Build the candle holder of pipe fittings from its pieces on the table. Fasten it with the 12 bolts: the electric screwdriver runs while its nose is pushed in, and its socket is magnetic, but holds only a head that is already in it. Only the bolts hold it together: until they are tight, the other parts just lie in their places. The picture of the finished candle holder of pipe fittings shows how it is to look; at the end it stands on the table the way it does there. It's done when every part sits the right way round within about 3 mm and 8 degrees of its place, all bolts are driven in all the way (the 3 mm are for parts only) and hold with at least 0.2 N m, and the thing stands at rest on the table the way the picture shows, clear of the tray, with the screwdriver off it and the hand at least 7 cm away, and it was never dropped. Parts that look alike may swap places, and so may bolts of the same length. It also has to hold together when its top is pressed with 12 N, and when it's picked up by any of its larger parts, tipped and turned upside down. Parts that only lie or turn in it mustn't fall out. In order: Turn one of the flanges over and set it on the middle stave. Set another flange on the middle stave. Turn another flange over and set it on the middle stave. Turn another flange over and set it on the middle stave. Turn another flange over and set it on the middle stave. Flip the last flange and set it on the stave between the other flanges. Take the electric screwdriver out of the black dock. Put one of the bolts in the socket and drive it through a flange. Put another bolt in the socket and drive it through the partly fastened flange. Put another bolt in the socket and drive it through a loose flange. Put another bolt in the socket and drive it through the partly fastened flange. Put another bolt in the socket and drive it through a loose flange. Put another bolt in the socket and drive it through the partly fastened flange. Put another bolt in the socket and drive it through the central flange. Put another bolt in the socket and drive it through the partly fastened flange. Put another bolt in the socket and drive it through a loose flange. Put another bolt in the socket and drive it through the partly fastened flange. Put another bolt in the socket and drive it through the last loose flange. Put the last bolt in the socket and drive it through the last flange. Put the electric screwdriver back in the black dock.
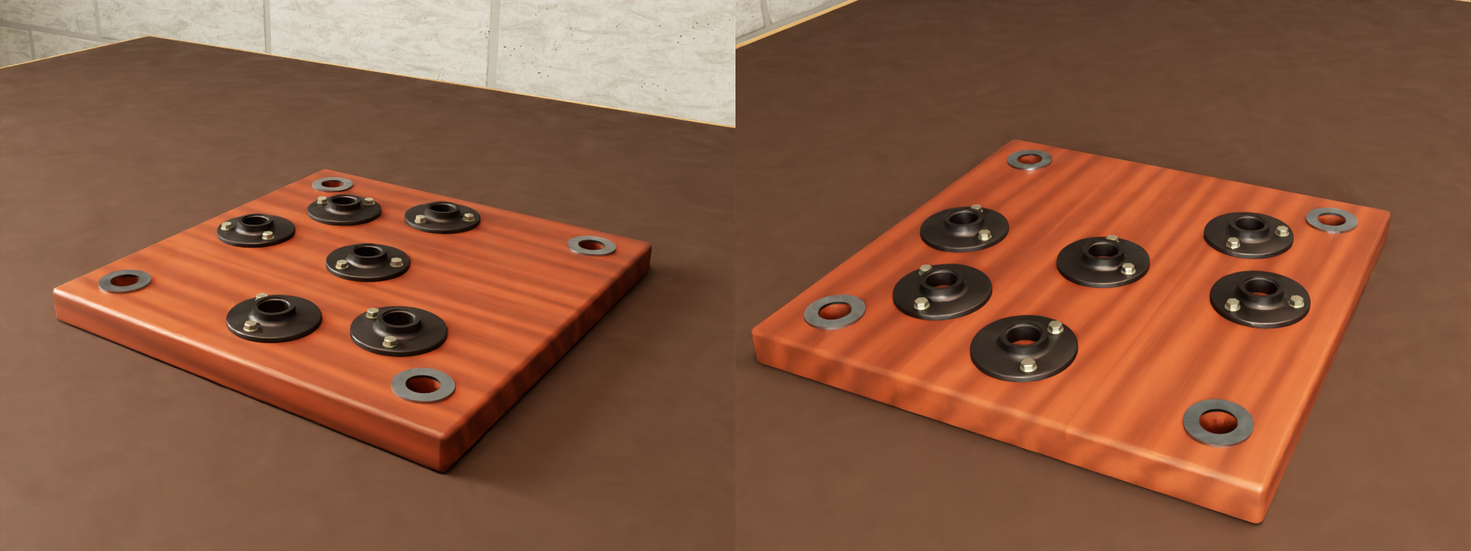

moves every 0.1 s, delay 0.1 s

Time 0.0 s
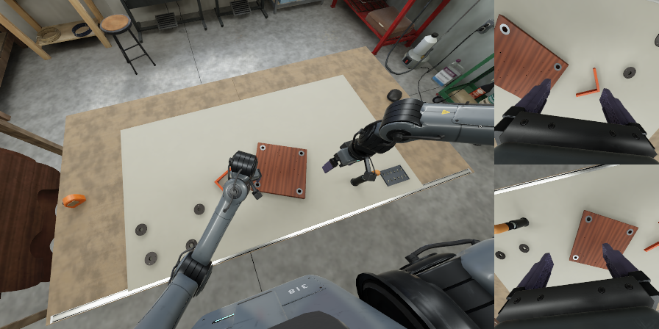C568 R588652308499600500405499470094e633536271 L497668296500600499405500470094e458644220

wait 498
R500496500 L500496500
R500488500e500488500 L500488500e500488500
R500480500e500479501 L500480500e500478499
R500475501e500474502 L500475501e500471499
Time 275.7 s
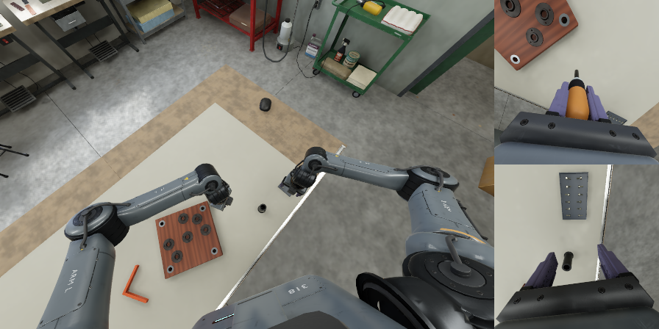C569 R554704294499600500584500446077e622614276 L475702279500600501537499593031e411612250

hold
hold
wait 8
R500500500500500500460
R501503502500500500460 L501498498501504500500e498495502
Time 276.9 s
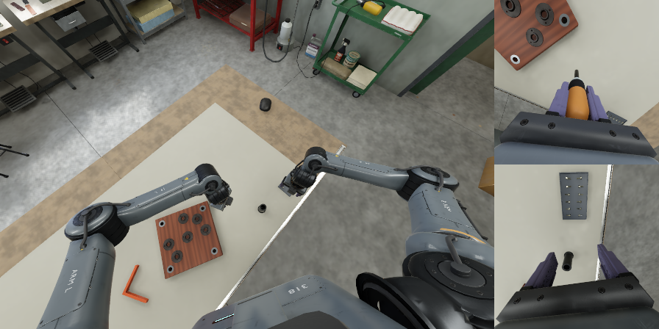C569 R554704294499600500584501447077e622614276 L475702279500600501537499593031e411612250

R504508504500500500460 L502496496502508499500e496487506
R507516506 L503492491504516499500e494478509
R510523510 L504489485505524499500e491478506
R513530514500500500460 L505487480507532500500
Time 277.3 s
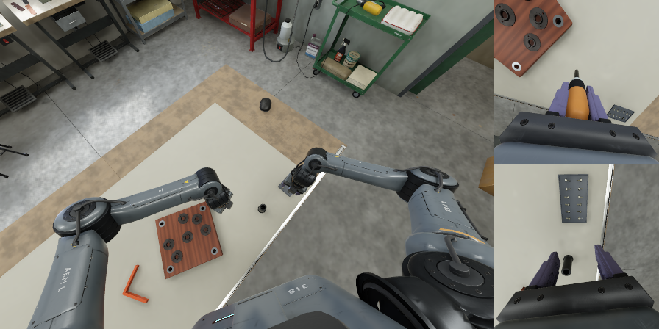C568 R556709296500600500584500447060e622614275 L476700276501600506554495584031e410606252

R517535517500500500460 L505485477509537501500
R516533516501500500472 L505485477509535501500
R513529515 L504487481508531502500
R508521512 L503490487506522502500
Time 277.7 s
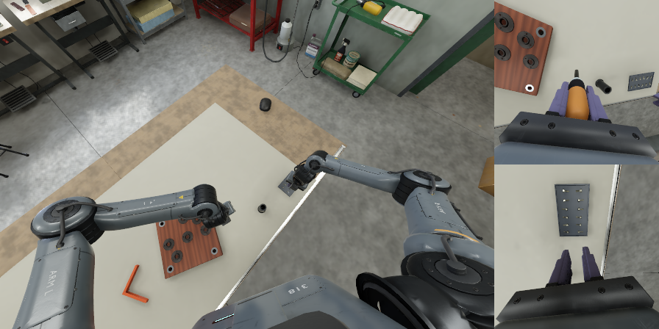C569 R563724303500600500584500447017e621617274 L478694266506598517589487544031e405601251

R506513507 L503493492503514501500e499494502
R503507504 L502496495501507500500
R501502501
hold
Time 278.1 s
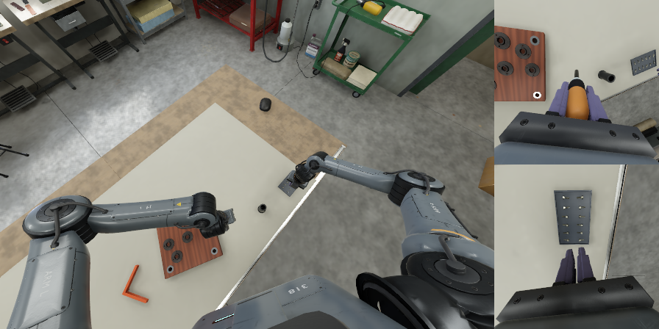C568 R565729306500600500584500446010e619619273 L479691263508598520596487526031e404598251

L500500501500500500500
hold
hold
L500499500
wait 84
R499502501500505501500
R498504503500511501500
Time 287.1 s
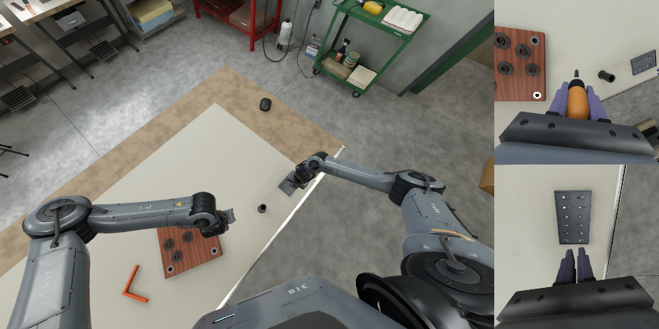C569 R565729306500600500584500446010e619619273 L479691263507598520596487526031e404598251

R497507504501520502500
R495509506502528503500
R495512507502535504500
R494514509502540505500
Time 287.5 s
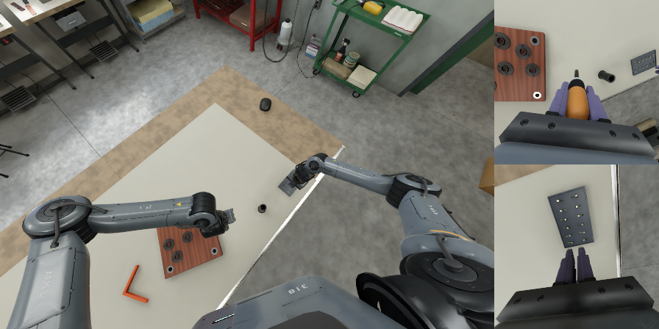C568 R564732308497600502565504424010e618622271 L479691263507598520596487526031e404599251

R494515509501542506500
R494514509500542507500
R494513509500542508500
R495514508499541508500
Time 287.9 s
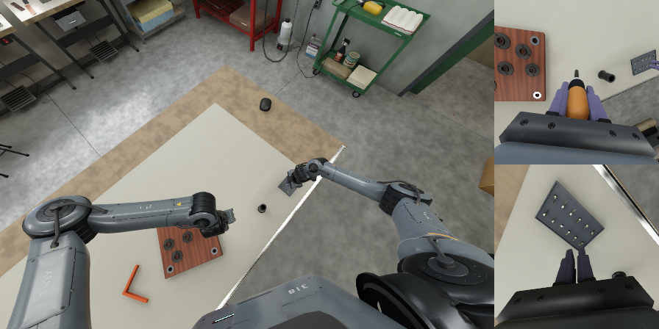C569 R561738311492599506515507401010e616628266 L479691263507598520596487526031e404598251

R496517506498537507500
R496519505498531506500
R496519505499523505500
R497518504500516503500
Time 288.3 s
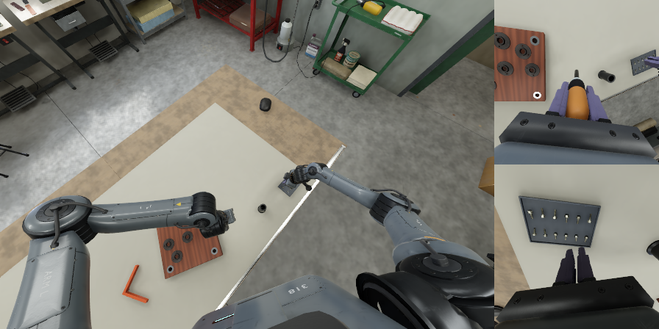C569 R559746315485598511452502412010e612634261 L479691263507598520596487526031e404598251

R498513502500509502500
R499508501500505501500
R500504501
R500501500
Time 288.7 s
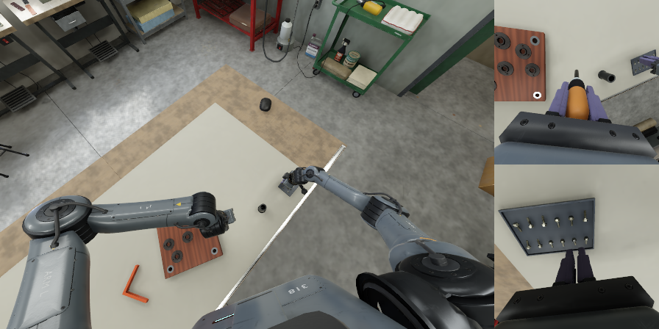C569 R558752316484598513437500422010e607638259 L479691263507598520596487526031e404598251

hold
hold
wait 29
R500501500
R500503500
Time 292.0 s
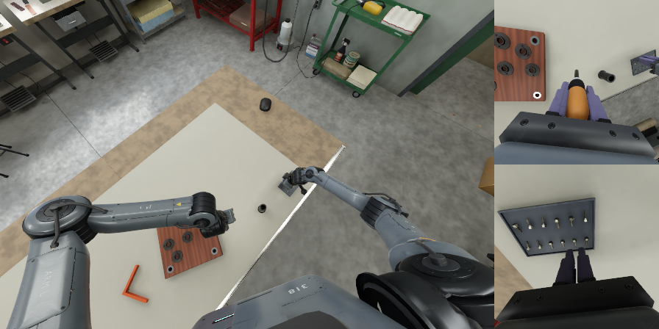C569 R558752316484598513437500422010e607638259 L479691263507598520596487526031e404598251

R499505501
R499507501
R500507500
R500506500
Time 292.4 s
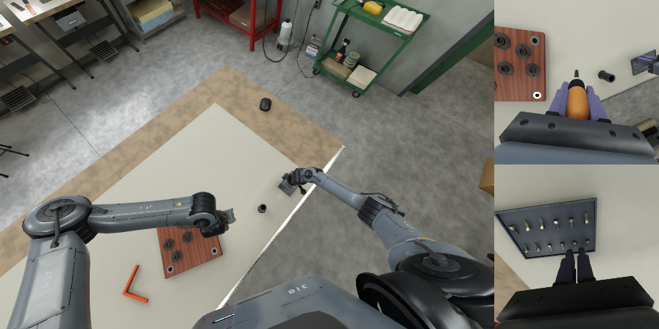C568 R558754316484598513437500422010e605639260 L479691263507598520596487526031e404599251

R500505500
R499503500
R500503500
hold
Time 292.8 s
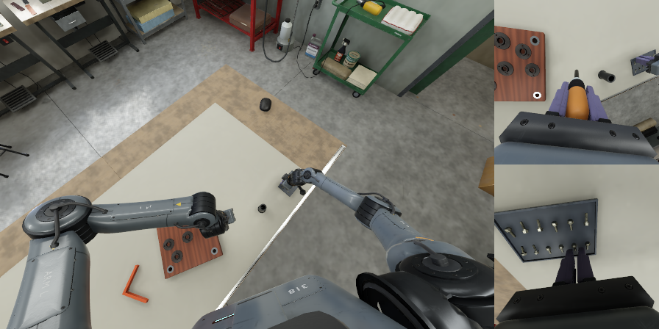C568 R558757316484598513437500422010e604639260 L479691263507598520596487526031e404598251

R500502500
hold
R500501500
R500501500
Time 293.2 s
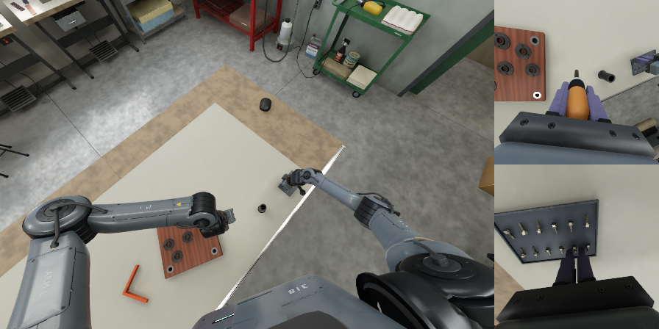C569 R558758316484598513437500422010e603640260 L479691263507598520596487526031e404598251

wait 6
R500500500500500500490
hold
hold
hold
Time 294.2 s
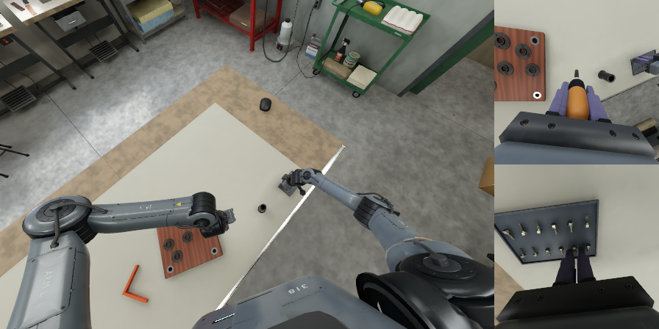C568 R558758316484598513437500422010e603640260 L479691263507598520596487526031e404598251

hold
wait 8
R500498500
R500496500
R501491500
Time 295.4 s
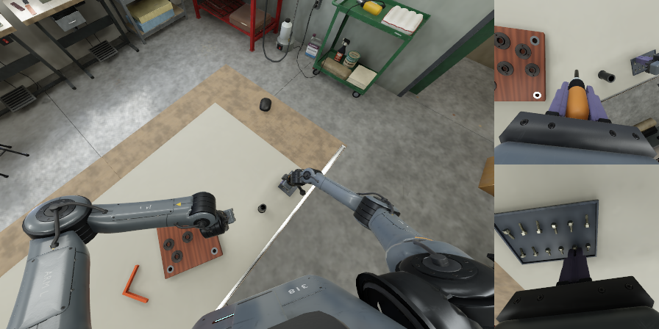C569 R558757316484598513437500422003e603640260 L479691263507598520596487526031e404599251

R500486500
R501484500
R500484500
R500486500
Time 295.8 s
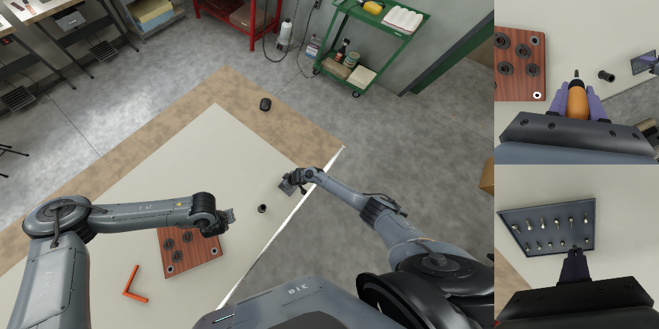C568 R558753316484598513437500422003e607638259 L479691263508598520596487526031e403598251

R499490500e506495503
R499495501
hold
hold
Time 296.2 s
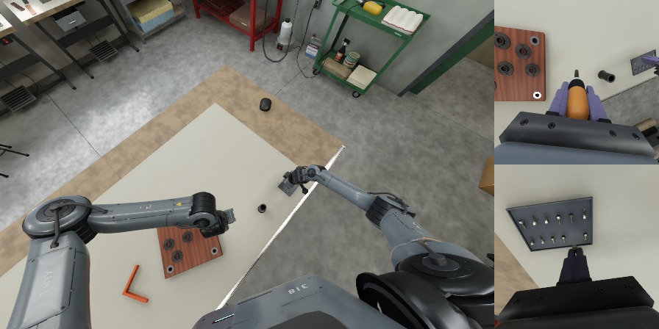C569 R558748316484598513437500422003e610636259 L479691263508598520596487526031e403599251

hold
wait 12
R498499498501497501500 L504499502
R494498496503492501500 L511500506
R490497493506484501500 L519500510
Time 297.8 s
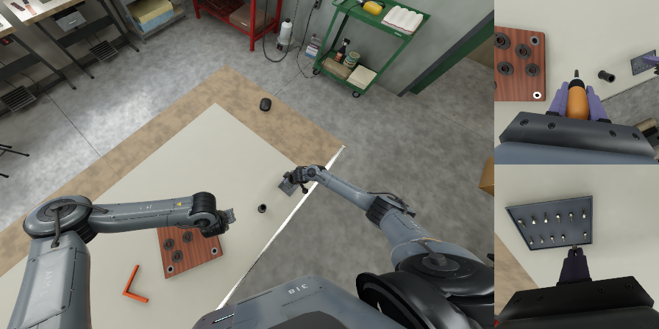C569 R557747315483598514439500421003e611636259 L480691263507598520596487526031e404599252

R485495490509476502500 L525499514500500499500
R479492486513469502500 L524499513
R473490484517464501500 L519499510500500499500
R470489483519463501500 L510499505
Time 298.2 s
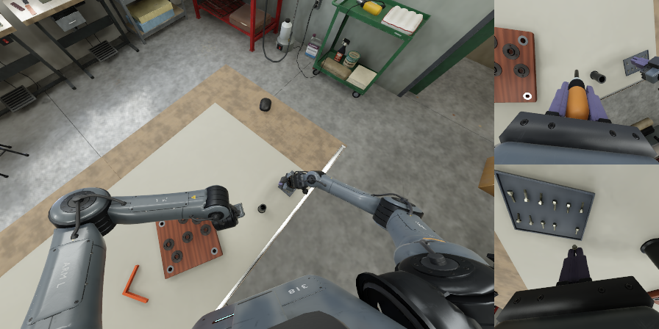C568 R552746312477595518463509407003e615634258 L488692268508598520596487526031e413600257

R469489483520463500500 L503499502
R470489482522463498500
R471489482524464497500
R472489482525465497500
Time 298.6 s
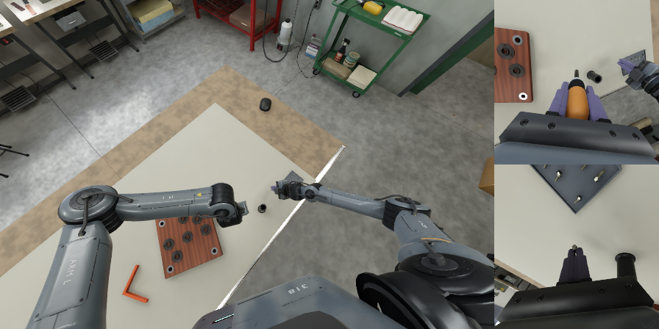C568 R537740303462587530524541412003e618631257 L492692270509598520595486526031e415601258

R471489483526466496500
R471489484527467494500
R471490483528469493500
R472492483530470493500
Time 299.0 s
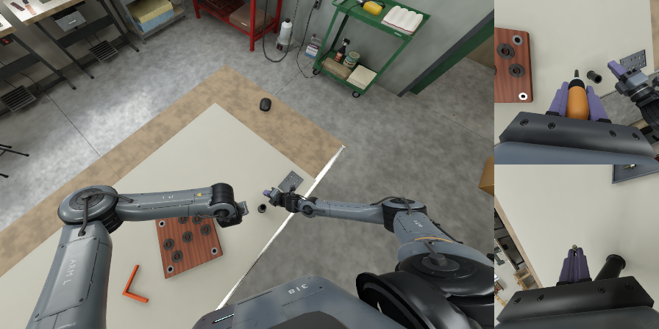C569 R525735295449577539564564457003e617632257 L492692270509598520595486526031e415601258

R472493482531471492500
R472495483532473491500
R471496483533474490500e477514500
R472497482534475489500
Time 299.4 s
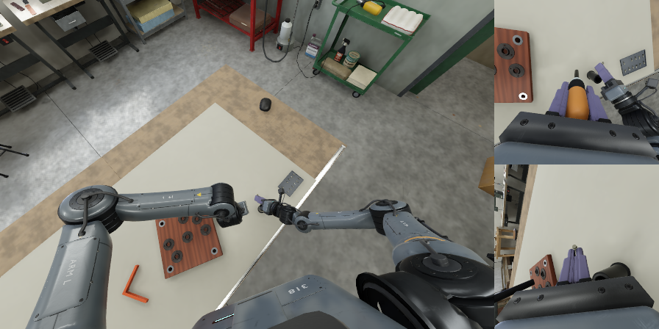C569 R512732288439563547577560519003e611637256 L492692270509598520595486526031e415601258

R472497482535477489500
R475498483533480489500
R478498485529484490500
R484498489522489493500
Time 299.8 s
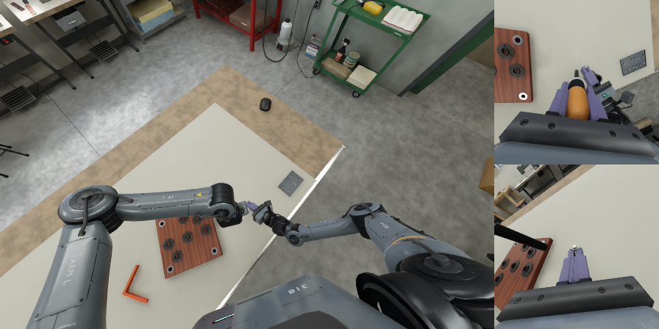C569 R500731280430548553569524569003e599644255 L492692270509598520595486526031e415601258

R490499493514493495500
R495500497507497497500
hold
R500500499
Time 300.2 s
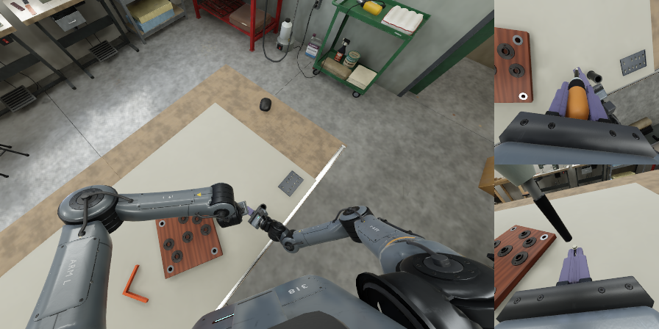C569 R495730277428541556561500579003e593647253 L492692270509598520595486526031e415601258

hold
hold
hold
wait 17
L500503500
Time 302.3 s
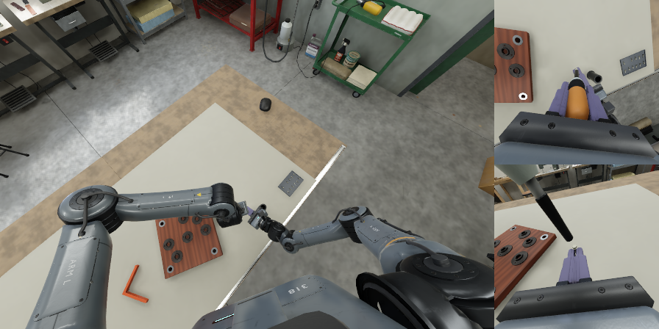C569 R495730276428541556561500579003e593647252 L492692270509598520595486526031e415601258

L499507500
L500508500
L500506501
L501505501
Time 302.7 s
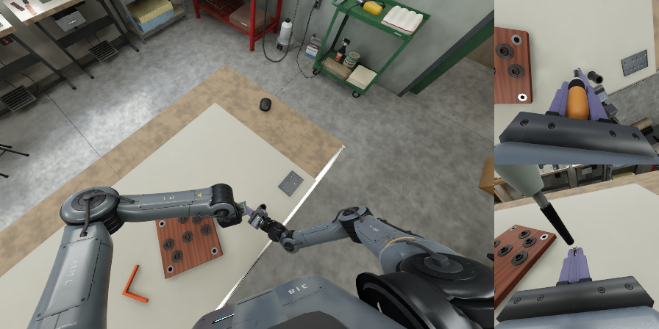C569 R495730276428541556561500579003e593647252 L492694270509598520595486526031e415602257

L501504501
L500503500
L499502500
L500501501500498499500
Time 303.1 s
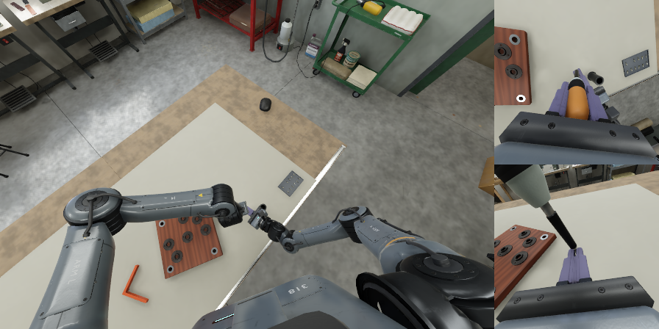C569 R495730276428541556561500579003e593647252 L492696271509598520595486526031e416603257

L500500502500494499500
L501500503499491499500
L502500504497489499500
L502500505495486500500
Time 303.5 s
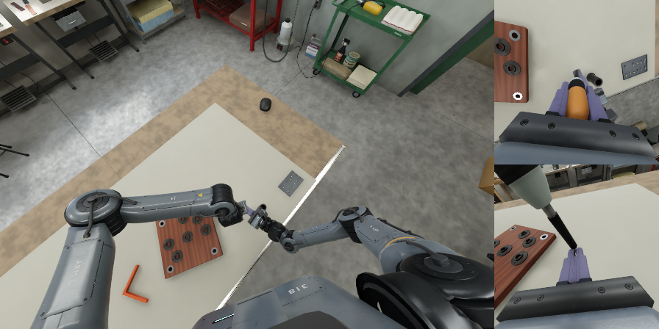C569 R495730276428541556561500579003e593647252 L492697271509598519593485534031e416604256

L503499506494483501500e513501506
L504499507492480501500e517497509
L504499508491477501500e519490513
R500499500501499500500 L504500508492475502500e521484515
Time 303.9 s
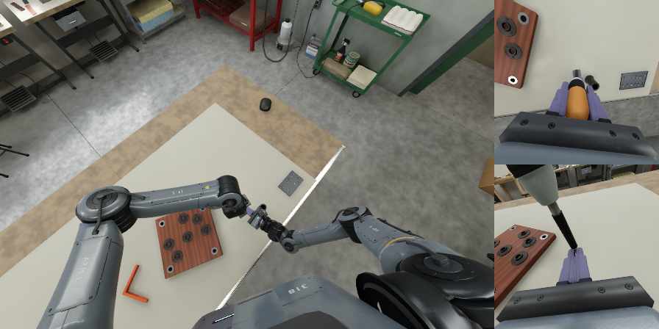C569 R495730276428541556561500579003e593647252 L494696274504599511581490558031e421604259

L504500507493473502500e520484513
L502500504496471501500e513489508
L501499501499471500500
L500499500500470500500e500500501
